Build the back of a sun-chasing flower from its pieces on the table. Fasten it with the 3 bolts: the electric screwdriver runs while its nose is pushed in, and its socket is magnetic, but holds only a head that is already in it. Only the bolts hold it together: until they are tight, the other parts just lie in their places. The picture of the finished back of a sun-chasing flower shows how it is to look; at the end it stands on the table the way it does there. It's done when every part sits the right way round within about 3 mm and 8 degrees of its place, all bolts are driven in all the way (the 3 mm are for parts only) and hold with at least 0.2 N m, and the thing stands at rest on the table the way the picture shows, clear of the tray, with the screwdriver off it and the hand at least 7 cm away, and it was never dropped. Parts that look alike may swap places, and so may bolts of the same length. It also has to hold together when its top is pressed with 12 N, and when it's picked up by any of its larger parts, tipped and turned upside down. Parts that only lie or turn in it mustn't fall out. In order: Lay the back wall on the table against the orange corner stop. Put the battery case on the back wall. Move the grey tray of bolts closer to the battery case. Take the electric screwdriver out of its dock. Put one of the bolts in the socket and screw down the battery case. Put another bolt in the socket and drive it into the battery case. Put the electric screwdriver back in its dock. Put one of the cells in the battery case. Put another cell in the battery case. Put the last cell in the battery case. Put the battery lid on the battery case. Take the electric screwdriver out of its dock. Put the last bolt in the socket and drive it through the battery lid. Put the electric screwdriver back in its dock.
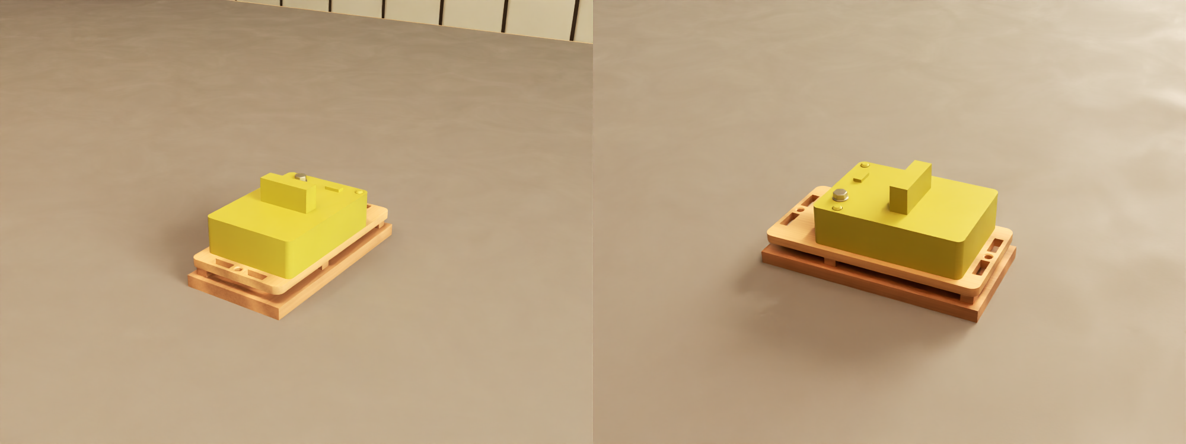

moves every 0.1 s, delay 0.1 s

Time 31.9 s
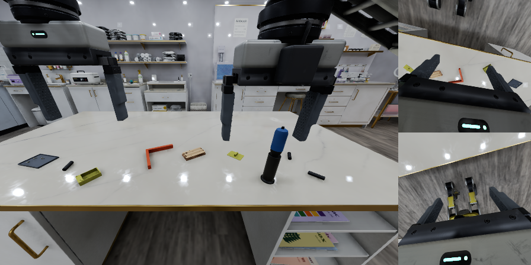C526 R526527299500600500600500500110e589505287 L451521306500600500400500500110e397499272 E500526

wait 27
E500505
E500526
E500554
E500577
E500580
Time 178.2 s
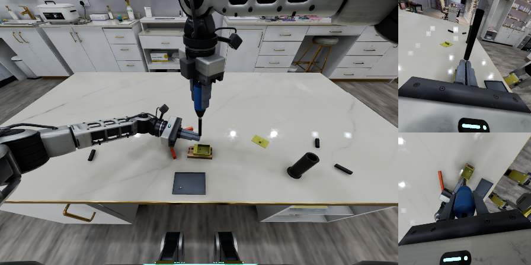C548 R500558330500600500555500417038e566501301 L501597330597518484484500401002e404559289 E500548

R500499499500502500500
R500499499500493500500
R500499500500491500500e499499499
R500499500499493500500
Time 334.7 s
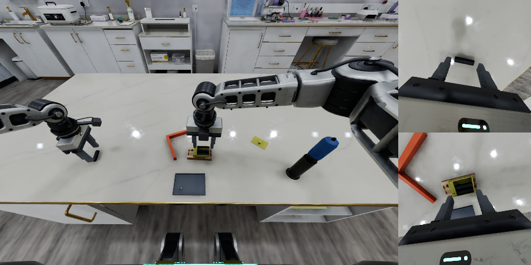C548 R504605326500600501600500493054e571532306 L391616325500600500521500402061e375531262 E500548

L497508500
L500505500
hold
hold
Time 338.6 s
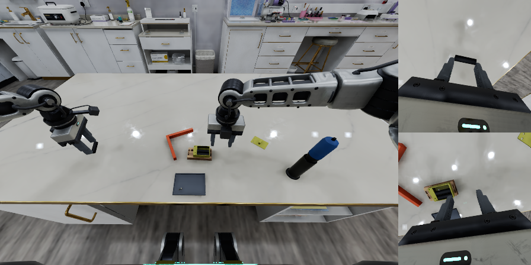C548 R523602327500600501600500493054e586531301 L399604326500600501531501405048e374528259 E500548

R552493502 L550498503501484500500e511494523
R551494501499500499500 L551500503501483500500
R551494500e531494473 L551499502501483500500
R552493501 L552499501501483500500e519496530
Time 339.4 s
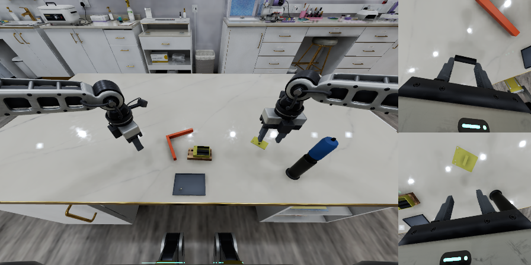C548 R566597328500600500600500493054e614527278 L442603327496600503572505430048e388525282 E500548

R514497502 L549500502501483500500e535498529
R506499501 L550500502501483500500
R502500500 L551499503501483501500
L551499502501483501500
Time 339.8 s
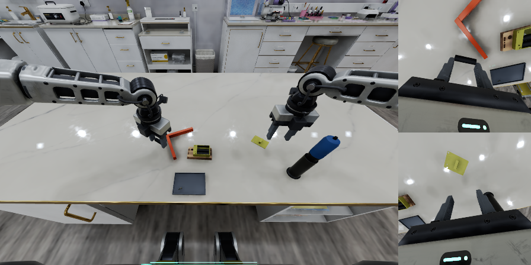C548 R571595328500600500600500493054e617526274 L464602328494600503587506451048e403523295 E500548

L550500501501484501500
L550500501501484501500
L550500501500483501500
L549501502500484501500
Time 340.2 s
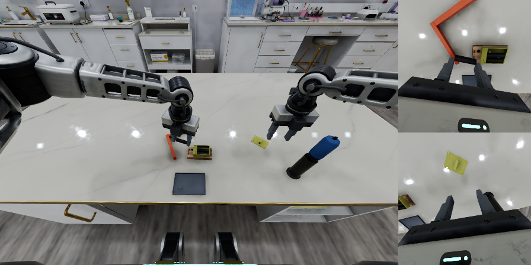C548 R571595328501600500600499493054e617526274 L486602329492600502596509473048e423525304 E500548

R500500500 L544503503501486501500
L534509502501489501500
L522514501500493500500
L509514501
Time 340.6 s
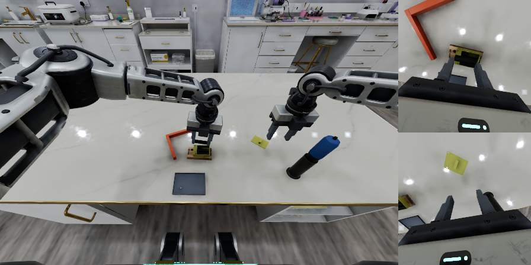C548 R571595328501600500600499493054e617526274 L502604330489599501599511492048e441528308 E500548

L502511500
L500506500501500500500
hold
hold
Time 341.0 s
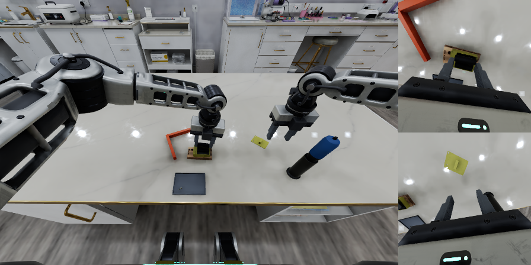C548 R571595328501600500600499493054e617526274 L504608330490599501599510494048e444531308 E500548

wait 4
L499501500
L498502500500499500500
L499503500
L500504500
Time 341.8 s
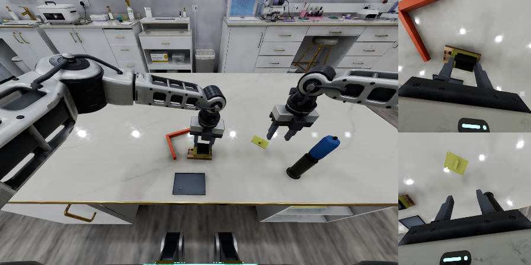C548 R571595328501600500600499493054e617526274 L503609330490599501599510495048e444531308 E500548

L500504499
L500503499
hold
L501500501
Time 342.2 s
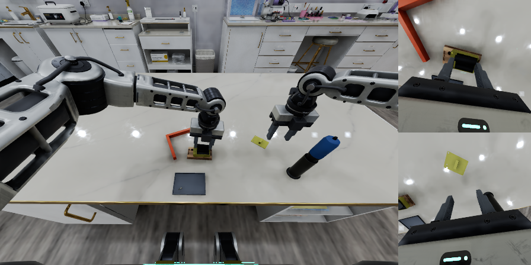C548 R571595328501600500600499493054e617526274 L503610329490599501599510495048e444532308 E500548

L502500501
L502501500
L501501500500500498500
L500502500500500496500
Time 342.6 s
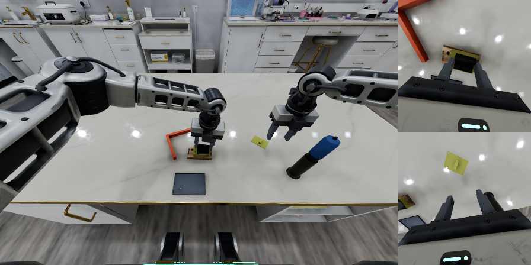C548 R571595328501600500600499493054e617526274 L504611330490599501599510495048e445533308 E500548

L500502500499500495500
L501502500499500495500
L501502501500500495500
L500503500500500496500
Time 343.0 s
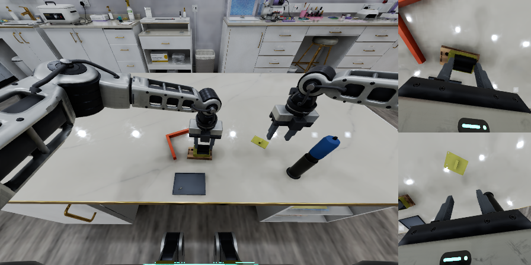C548 R571595328501600500600499493054e617526274 L504611330497600500600503495048e441534308 E500548

L500504499500500497500
L500504500
L500503500
L500502500
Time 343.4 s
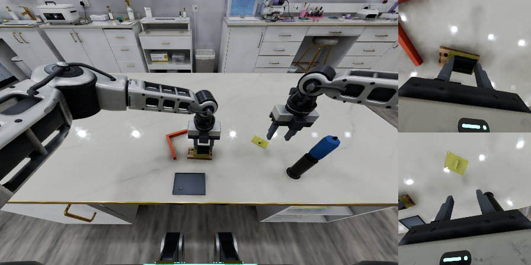C548 R571595328501600500600499493054e617526274 L504613330501600500600499495048e439535307 E500548

L500502500
hold
hold
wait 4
L500500500500500500514
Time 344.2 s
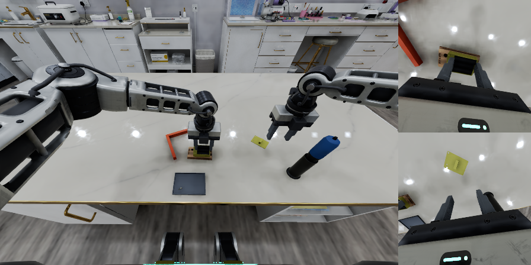C548 R571595328501600500600499493054e617526274 L504613330500600500600500495048e439535307 E500548

L500500500500500500505
hold
hold
hold
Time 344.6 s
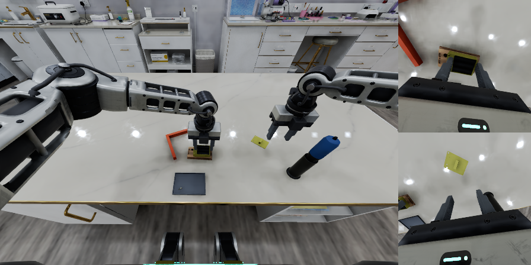C548 R571595328501600500600499493054e617526274 L504613330500600500600500495053e439535307 E500548

hold
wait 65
R500501501500501500500 L500498500
R500503504500504500500 L499493500
R499506507500508500500 L495486499
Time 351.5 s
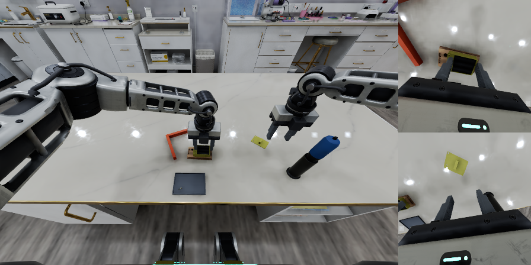C548 R571595329501600500600500492054e617527274 L504613330500600500600500495053e439535307 E500548

R498509511500513500500 L487478497
R498510515500517500472 L477476493
R498511516500519500500 L466480488
R497512516500519500500 L458488484
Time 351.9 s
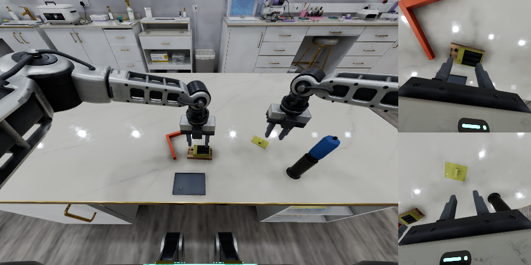C548 R571599334500600500596499471026e615528278 L497604327501600500600499495053e432530307 E500548

R498512516501519500500 L454493482
R499512516501519500500 L452494482
R499511515500518500500 L451493482
R498510513500516500500 L451493482e456491474
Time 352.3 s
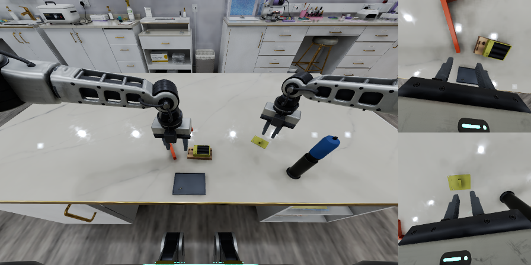C548 R570604341500600500584500445026e611530283 L477600320501600501600499495053e413526301 E500548

R498508510501512500500 L451494482
R498506506501508500500 L452494482
R499502503 L452495482
L454496483
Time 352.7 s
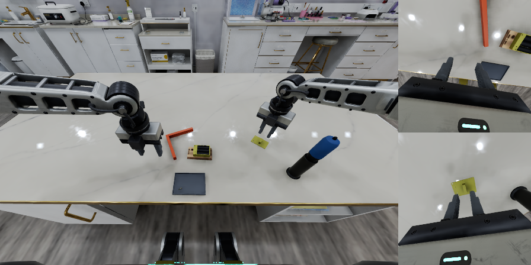C548 R569608344500600500574500433026e608532286 L456597312501600501600499495053e394523288 E500548

L458496485
L465496488
L476497492
L486498495
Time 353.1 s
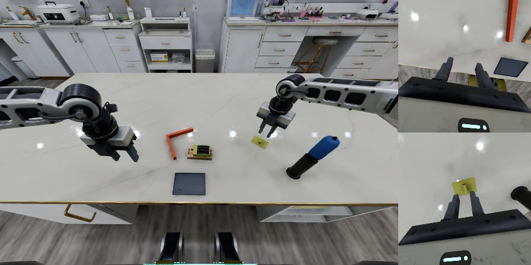C548 R569607344500600500574500433026e607532287 L440596306501600501600499495053e380525271 E500548

L494499498
hold
L500500500
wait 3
R500501500
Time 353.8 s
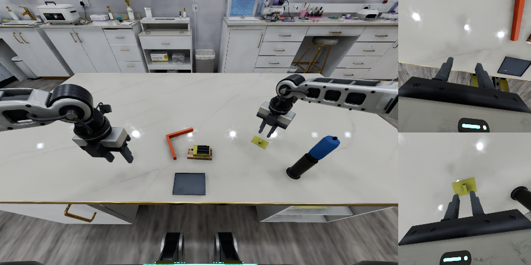C548 R569607344500600500574500433026e607532286 L437595306500600500600500495053e378525267 E500548

R500504500
R500509499500499500500
R500517499500498500500
R501523499500497500500
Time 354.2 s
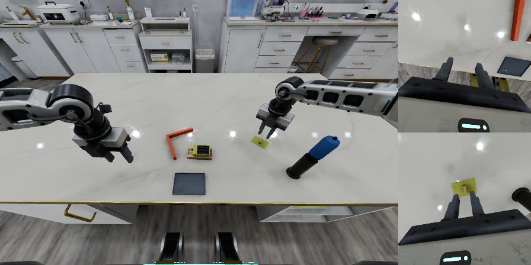C548 R569610344500600500575500434026e607533287 L437595306500600500600500495053e378525267 E500548

R501522499
R501517499500499500500
R500512500
R499510500
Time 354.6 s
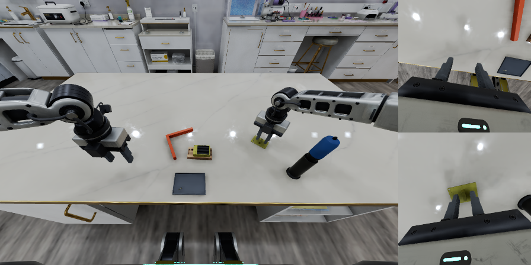C548 R570619344500600500576500435026e606537287 L437595306500600500600500495053e378525267 E500548

R499506500
hold
hold
R500500500500500500475
hold
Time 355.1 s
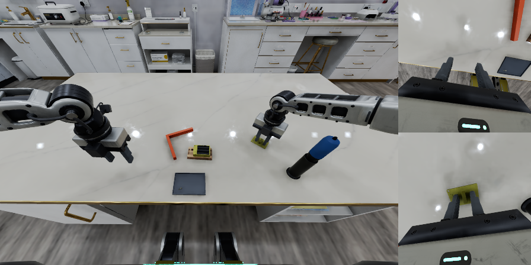C548 R570621344500600500576500436026e605538288 L437595306500600500600500495053e378525267 E500548

R500500500
hold
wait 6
R500498500
R500493500
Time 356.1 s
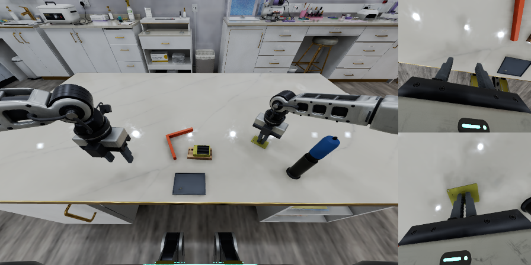C548 R570621344500600500576500435007e606538288 L437595306500600500600500495053e378525267 E500548

R500485501e502490499
R500475500
R497469499500499500500
R490468497500497500500
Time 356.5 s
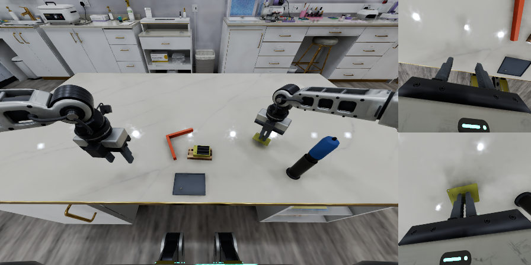C548 R570613344500600500576500436007e607535287 L437596306500600500600500495053e378525267 E500548

R479472494499494500500
R466482492499491500500
R457491490500489500500
R453497489500487500500
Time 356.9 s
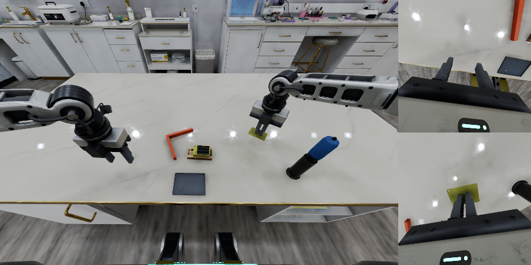C548 R559603341500600500583500444007e606531288 L437596306500600500600500495053e378525267 E500548

R451499489500487500500e477497518
R450499489500487500500
R450499490500487501500
R452499490500487501500
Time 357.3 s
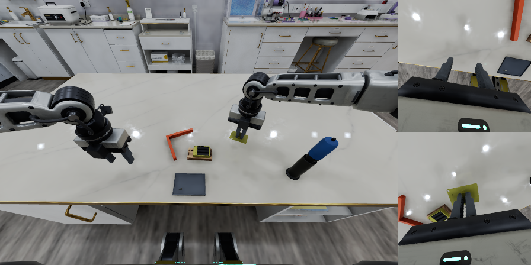C548 R538603336501600500592499461007e596530296 L437597306500600500600500495053e378526267 E500548

R453499489500487500500
R453499489500487500500
R454500490500487500500
R455501491500487500500e464500512
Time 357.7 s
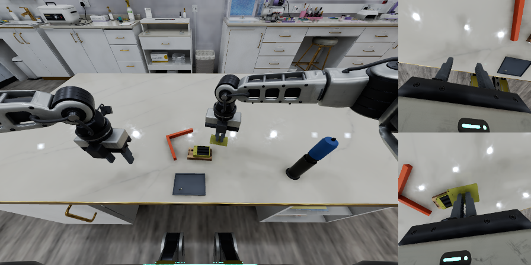C548 R517603332501600500598499480007e583531302 L437597306500600500600500495053e378526267 E500548

R461506491500489501500
R474514493500493501500
R487518495500496500500
R495516498
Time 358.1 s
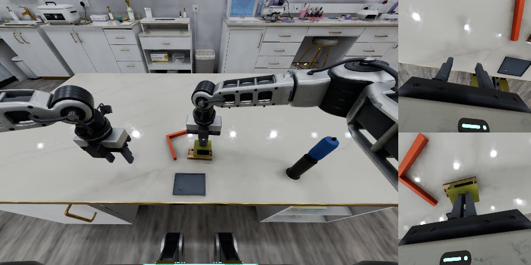C548 R503606328500600500600500493007e570533306 L437596306500600500600500495053e378525267 E500548

R499510500
R501505500
R501501500
hold
